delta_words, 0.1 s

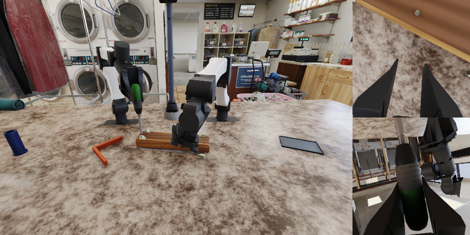R -149 182 575, 51 40 -76, 83 0 55, 33. L 0 335 511, -41 91 10, 91 41 4, 40. Camera 1167, 0 41 91, 100 1 0

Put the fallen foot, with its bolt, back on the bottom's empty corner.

R tipaway 0 close 10 L right 30 down 6 near 23 tipaway 3 ccw 6 open 1
